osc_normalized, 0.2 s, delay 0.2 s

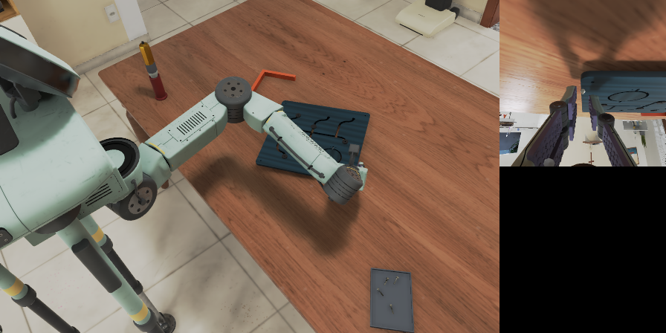R 795 -181 51, 63 42 -65, -56 83 -1, 16. Base. Camera 178 -699 1014, 31 57 -76, 80 -58 -11

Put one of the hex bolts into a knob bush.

[-0.011, -0.003, -0.034, 0.095, -0.136, -0.007, 0.73, 0.000, 0.000, 0.000]
